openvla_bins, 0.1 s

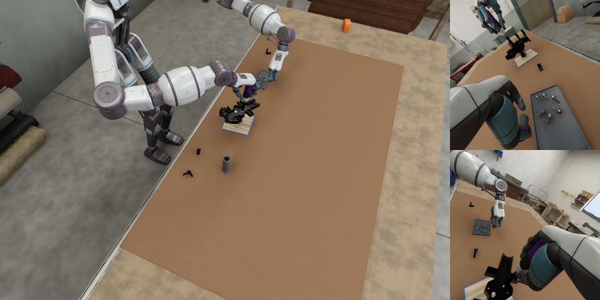R 99 -265 1510, 10 50 86, 92 -38 12, 25, tips 22 37 152, 33 82 154, 10 83 153. L 280 -418 1844, 1 59 81, 32 -76 56, 2, tips 24 -42 133, 27 -75 135, 9 -54 93. Base. Camera 2033, 0 -59 -80

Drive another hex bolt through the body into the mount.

128 128 128 128 128 128 21 128 128 128 128 128 128 128 128 128 128 128 128 128 128 128 5 128 128 128 128 128 128 128 128 128 128 128 128
